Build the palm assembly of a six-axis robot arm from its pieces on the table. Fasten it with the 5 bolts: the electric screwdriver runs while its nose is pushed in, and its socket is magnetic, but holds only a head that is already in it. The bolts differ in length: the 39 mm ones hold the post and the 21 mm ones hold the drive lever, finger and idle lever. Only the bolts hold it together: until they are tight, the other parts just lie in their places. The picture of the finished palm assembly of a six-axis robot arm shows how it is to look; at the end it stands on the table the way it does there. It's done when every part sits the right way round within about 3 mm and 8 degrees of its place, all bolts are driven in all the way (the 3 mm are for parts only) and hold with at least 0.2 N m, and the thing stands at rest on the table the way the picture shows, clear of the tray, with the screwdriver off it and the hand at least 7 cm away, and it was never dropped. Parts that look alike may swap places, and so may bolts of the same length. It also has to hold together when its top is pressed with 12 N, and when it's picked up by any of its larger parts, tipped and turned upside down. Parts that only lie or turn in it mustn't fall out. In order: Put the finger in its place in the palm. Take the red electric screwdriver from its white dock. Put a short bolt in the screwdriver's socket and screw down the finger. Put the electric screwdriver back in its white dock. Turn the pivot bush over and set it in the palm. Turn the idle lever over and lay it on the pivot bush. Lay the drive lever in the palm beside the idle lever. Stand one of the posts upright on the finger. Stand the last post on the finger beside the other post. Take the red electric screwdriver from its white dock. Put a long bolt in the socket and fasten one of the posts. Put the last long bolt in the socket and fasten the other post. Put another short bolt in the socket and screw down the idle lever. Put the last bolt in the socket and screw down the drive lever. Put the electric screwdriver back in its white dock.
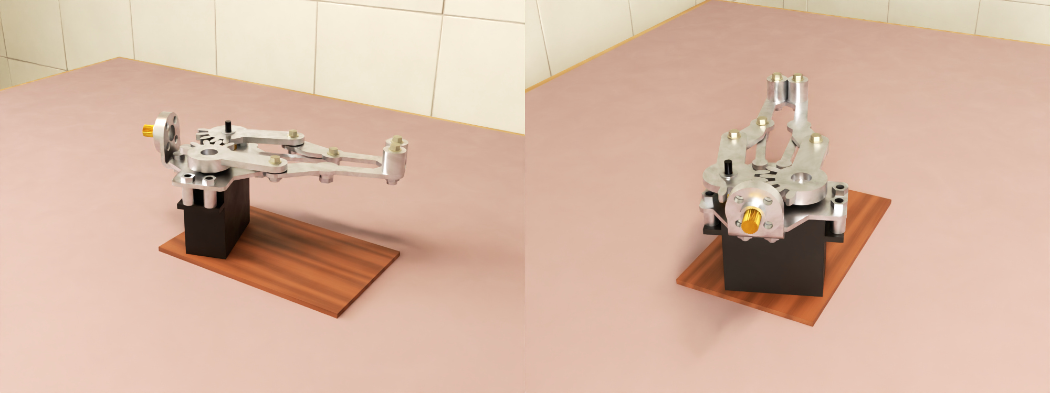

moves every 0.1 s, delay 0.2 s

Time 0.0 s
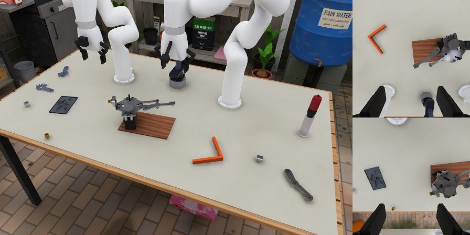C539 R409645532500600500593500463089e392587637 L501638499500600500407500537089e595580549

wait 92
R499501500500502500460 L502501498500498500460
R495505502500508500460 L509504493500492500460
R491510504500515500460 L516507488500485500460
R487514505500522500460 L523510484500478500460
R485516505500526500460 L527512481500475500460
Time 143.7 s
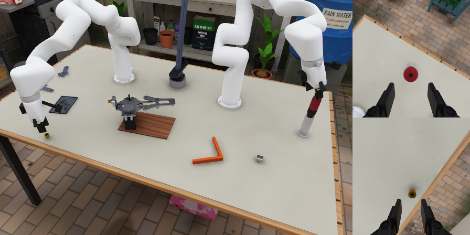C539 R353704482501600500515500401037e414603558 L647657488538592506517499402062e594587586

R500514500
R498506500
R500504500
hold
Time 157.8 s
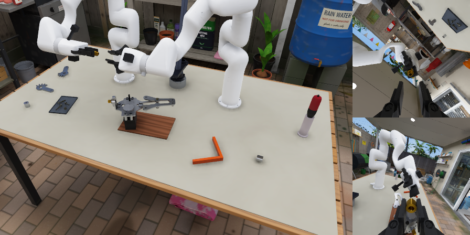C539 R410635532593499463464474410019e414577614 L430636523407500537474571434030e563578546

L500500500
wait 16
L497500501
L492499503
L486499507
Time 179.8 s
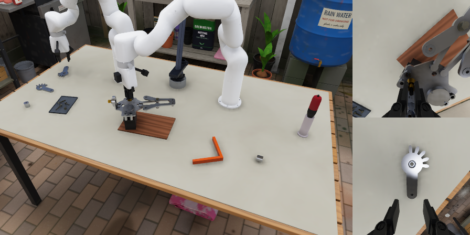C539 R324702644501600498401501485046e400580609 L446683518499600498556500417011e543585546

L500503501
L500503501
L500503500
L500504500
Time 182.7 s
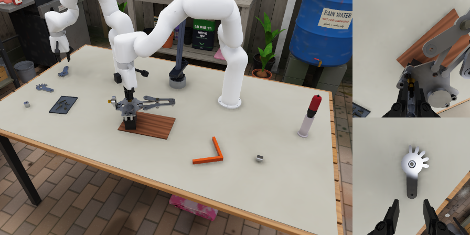C539 R324702644501600498401501485046e400580609 L446684518499600499556500417011e543585546

hold
hold
hold
hold
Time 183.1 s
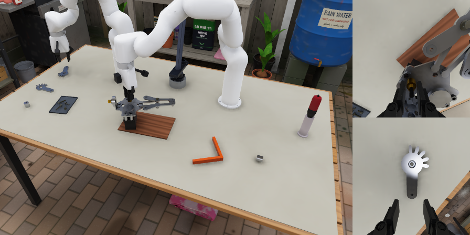C539 R324702644501600498401501485046e400580609 L446684518499600499556500417023e543585546

L501498500
L501493500
L501486500
L500477499
L500474499
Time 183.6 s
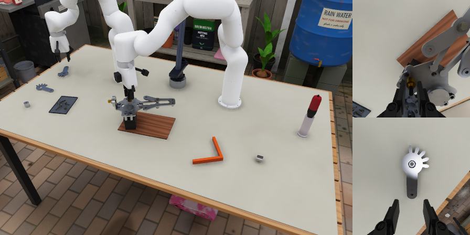C539 R324702644501600498401501485046e400580609 L447681518499600499556500417023e544584546

L500478500
L500488501
hold
L500498500
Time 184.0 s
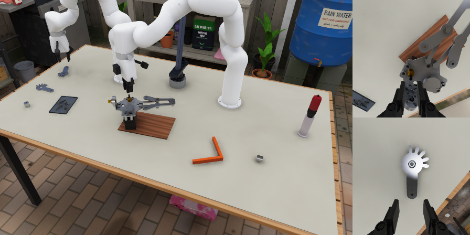C539 R324702644501600498401501485046e400580609 L447672518499600499556500417023e547583546

hold
hold
hold
hold
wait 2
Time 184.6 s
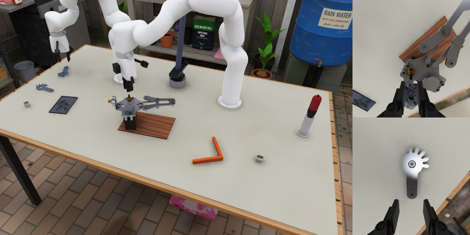C539 R324702644501600498401501485046e400580609 L447672518499600499556500417023e547583546

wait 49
R500504500
R500511500
R499518500
R498524501
R499522500
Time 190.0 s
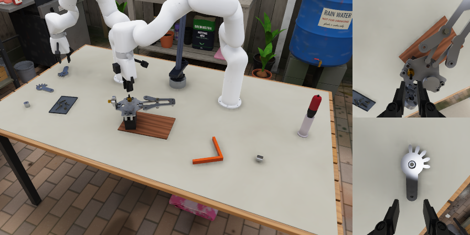C539 R323707644501600498401501485046e396582606 L447672518499600499556500417023e547583546

R500517500
R499509501
R500506500
hold
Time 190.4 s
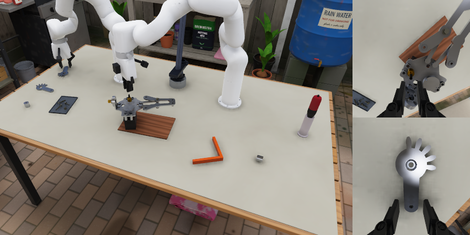C539 R323715644501600498401501485046e389585603 L447672518499600499556500417023e547583546

hold
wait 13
R500500500500500500460
R500500500500500500460
R500500500500500500460
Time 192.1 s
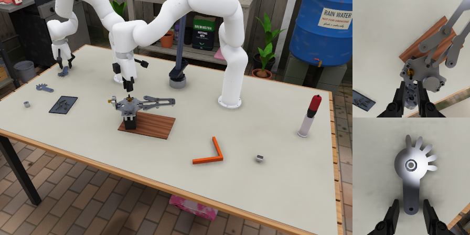C539 R323715644501600498401501485046e389586603 L447672518499600499556500417023e547583546

R500500500500500500460
R500500500500500500464
hold
hold
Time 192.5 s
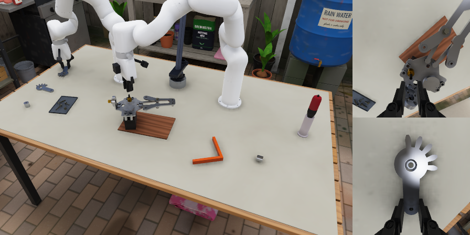C539 R323715644501600498401501485027e389586603 L447672518499600499556500417023e547583546

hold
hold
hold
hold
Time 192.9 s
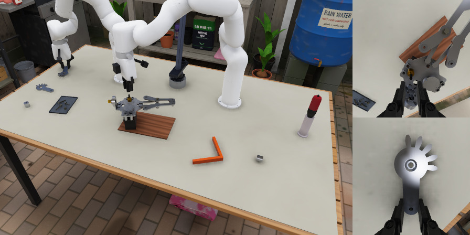C539 R323715644501600498401501485027e389586603 L447672518499600499556500417023e547583546

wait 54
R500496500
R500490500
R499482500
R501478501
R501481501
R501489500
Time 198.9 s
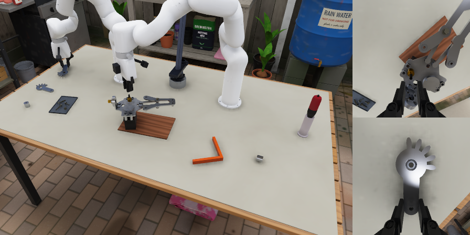C539 R323709644500600498401500485028e395582606 L447672518499600499556500417023e547583546

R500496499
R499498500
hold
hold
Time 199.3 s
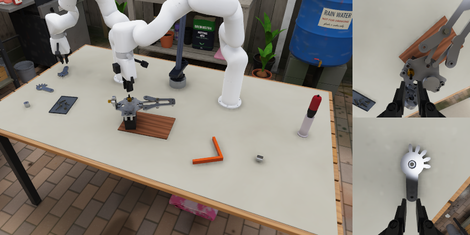C539 R323705644501600498401501485009e397581607 L447672518499600499556500417023e547583546

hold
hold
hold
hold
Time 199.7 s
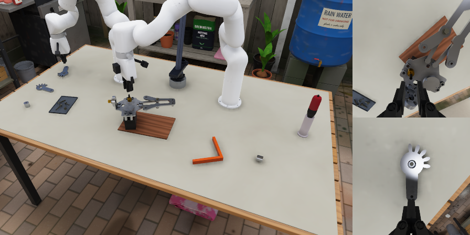C539 R323705644501600498401501485000e397581607 L447672518499600499556500417023e547583546

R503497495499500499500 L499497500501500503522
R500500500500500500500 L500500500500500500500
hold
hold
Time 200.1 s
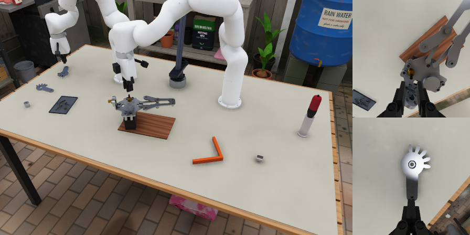C539 R324704643501600497401501485000e398581608 L446671518497600499556501417024e548583546

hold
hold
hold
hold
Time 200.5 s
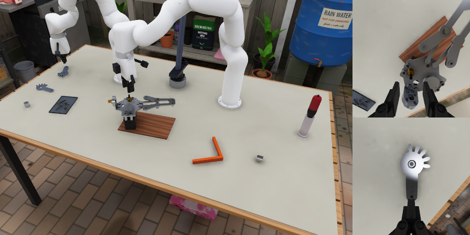C539 R323705644501600498401501485000e397581607 L447672518499600499556500417045e547583546

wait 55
R500500500500500500540
R500500500500500500540
R500500500500500500540
R500500500500500500540
R500500500500500500533
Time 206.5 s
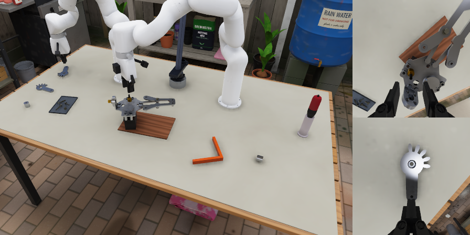C539 R323705644501600498401501485008e397581607 L447672518499600499556500417045e547583546

hold
hold
hold
hold
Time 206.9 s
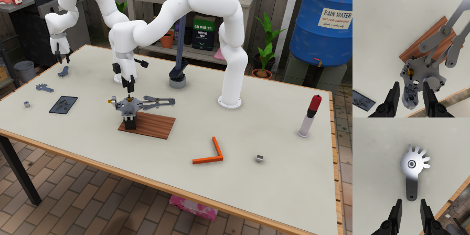C539 R323705644501600498401501485044e397581607 L447672518499600499556500417045e547583546

hold
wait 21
R500503500
R499508500
R499514499
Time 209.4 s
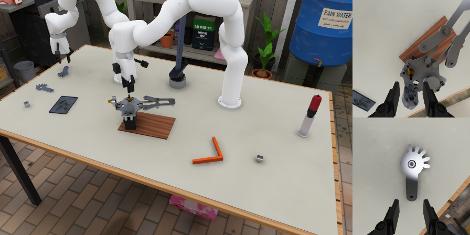C539 R323706644501600498401501485046e397582607 L447672518499600499556500417045e547583546

R500519498500500499500
R500518499
R500513500
R500507500
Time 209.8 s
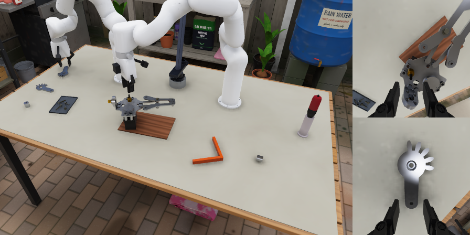C539 R323713644502600498401502485046e390585604 L447672518499600499556500417045e547583546

R501504499
hold
R500500501
hold
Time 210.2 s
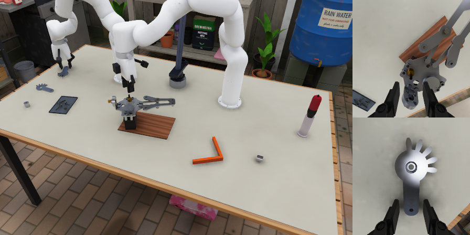C539 R323715644502600498401502485046e389586603 L447672518499600499556500417045e547583546

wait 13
R500500500500500500460
R500500500500500500460
R500500500500500500460
hold
R500500500500500500462
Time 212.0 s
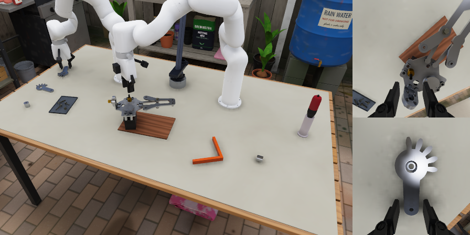C539 R323715644502600498401501485038e389586604 L447672518499600499556500417045e547583546

hold
hold
hold
hold
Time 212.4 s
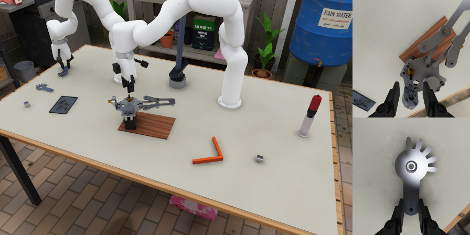C539 R323715644502600498401501485027e389586604 L447672518499600499556500417045e547583546

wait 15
R500498500
R500495500
R500490500
R499485500
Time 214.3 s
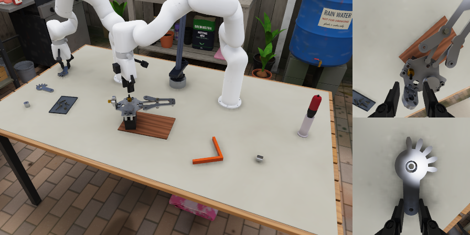C539 R323714644502600498401502485027e389585604 L447672518499600499556500417045e547583546

R499482501
R499483501
R500488501
R500493500
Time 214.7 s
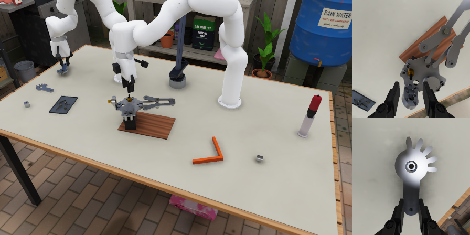C539 R323708644501600498401501485027e395582606 L447672518499600499556500417045e547583546

hold
hold
hold
hold
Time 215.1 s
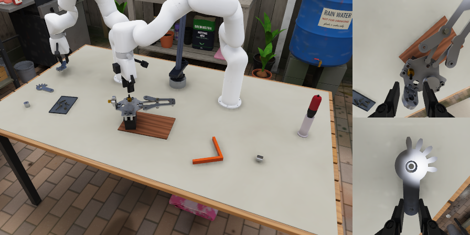C539 R323705644502600498401501485027e397582607 L447672518499600499556500417045e547583546

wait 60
R502497496499499499500 L499498500501502503500
R508493488497497496500 L497494500502505508500
R516489479495494493500 L494489501503508513500
R524485470494492490500 L492486504504511518500
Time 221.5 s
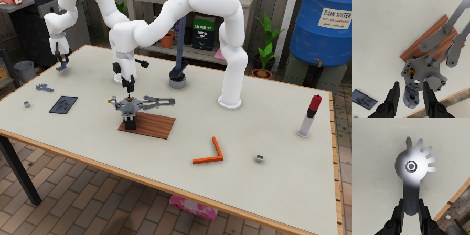C539 R324704642504600496402504483027e399581608 L446671518493600500553504415045e549582546

R530481463492491487500 L491483505505514522500
R533480461492490486500 L491481503505515524500
R534478460491490486500 L491481502505514525500
R532478459491490486500 L491481502503513525500
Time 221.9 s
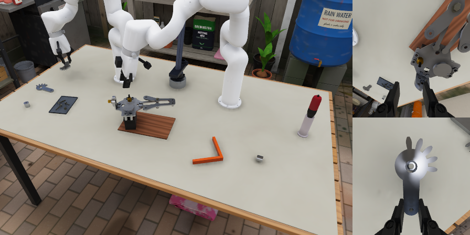C539 R336697627521597488406517469027e410578617 L442664520465593511531522408045e559579548

R530477459491490486500 L492483501501512525500
R529478459491490486500 L493483501500511525500
R530478460490490486500 L493482501499510526500
R532478461489491487500 L492481503499510526500
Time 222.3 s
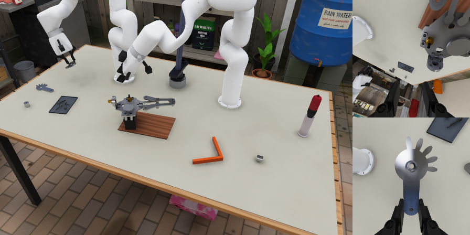C539 R350687610542589481417529453027e416578622 L439656520436574522503531405045e565578549

R533478462488492488500 L491481504498510526500
R535479461487493487500 L491480504497508527500
R534481461487493487500 L491480504497506526500
R533480461486493488500 L492481505497505526500
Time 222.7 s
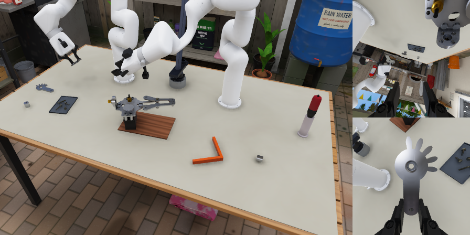C539 R364678593559576474429534438027e418578625 L435647522416546530479524405045e567577549

R531480463487493488500 L492481503496504526500
R531479463487493488500 L493481502496504527500
R531480461487493488500 L495484501497504522500
R530479459486494488500 L497490500498502514500
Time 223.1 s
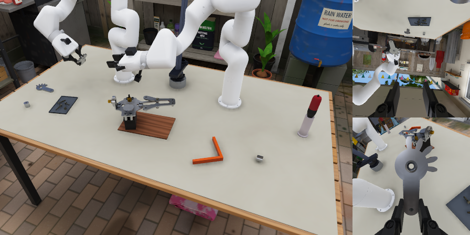C539 R378669577574559469443532424027e417578624 L431639523407512535466507406045e565578548

R529480459486496489500 L498495500499501507500
R528480462485497490500
R528480463485498489500 L500500500500500501500
R529480462485498489500
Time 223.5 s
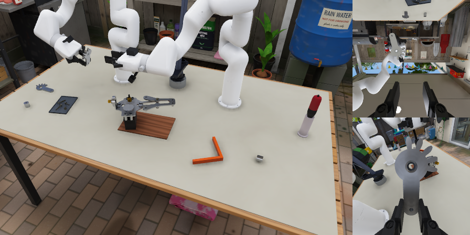C539 R391660560585540465454524415027e416578621 L430636523407501537463500407045e563578547

R530481460485498489500
R530481461485498489500
R530481461485498489500
R527481463485499490500
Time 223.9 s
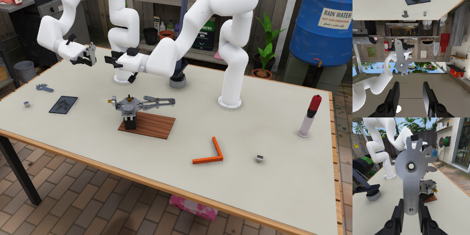C539 R403652544591518463461511409027e414577616 L430636523407500536464500407045e563578547

R524483467488499491500
R515488479492500494500
R506494491496500497500
R502498496
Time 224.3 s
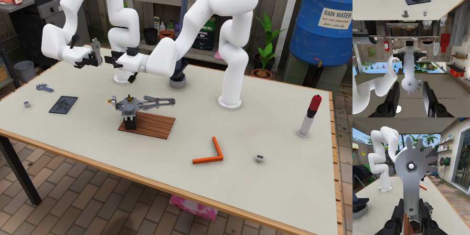C539 R413645531593501464464500407027e413578610 L430636524407500536464500407045e563578547

hold
hold
hold
hold
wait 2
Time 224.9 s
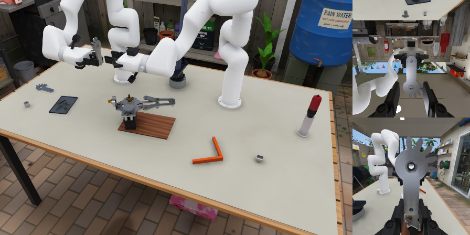C539 R414644530593500464464500407027e413578609 L431636523407500536464500407045e563578547

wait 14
L497500501
L492500503
L486500506
L482499507
L482498507500499501500
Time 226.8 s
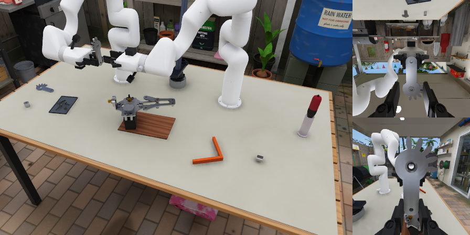C539 R414644530593500464464500407027e413578609 L427636525407500537463500407045e561579546

L484499507
L486500505
L489500504
L492499504
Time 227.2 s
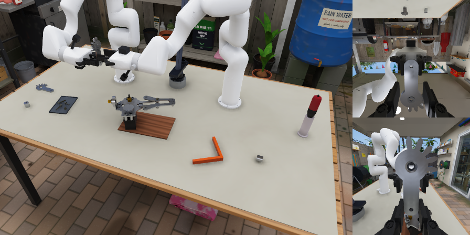C539 R414644530593500464464500407027e413578609 L420636527407500536464499407045e556580545

L496501502
L498500500
hold
hold
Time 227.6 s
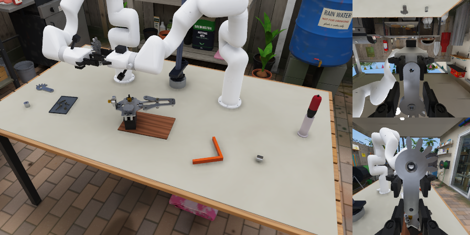C539 R414644530593500464464500407027e413578609 L418636528407500536464500407045e554580545

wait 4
L501500500500500500460
L500500500500500500460
L500500500500500500460
hold
L500500500500500500465
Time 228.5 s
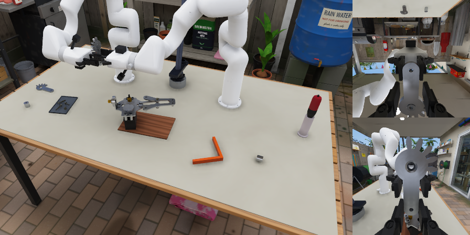C539 R414644530593500464464500407027e413578609 L418636528407500536464499407035e554580545

L500500500
hold
hold
hold
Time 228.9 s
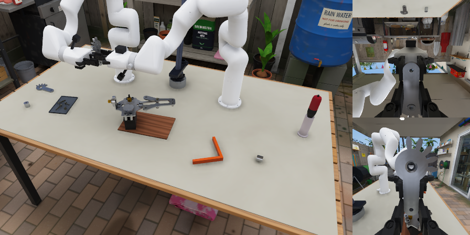C539 R414644530593500464464500407027e413578609 L418636528407500536464499407027e555580545

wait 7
R500500500500500500516
hold
hold
hold
hold
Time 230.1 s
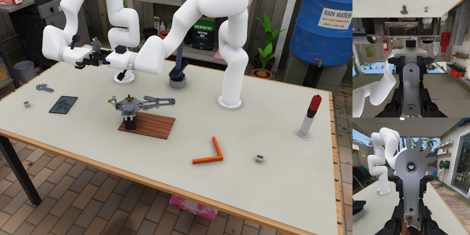C539 R414644530593500464464500407030e413578609 L418636528407500536464500407027e554580545

hold
hold
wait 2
R498500500
R495500501
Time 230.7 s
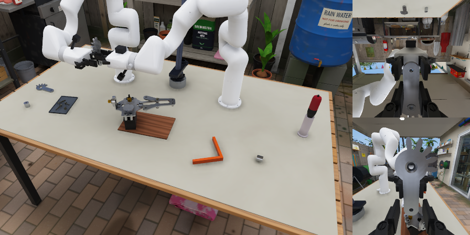C539 R414644530593500464464500407043e413578609 L418636528407500536464499407027e554580545

R487499504
R478499508
R470500511
R467501513
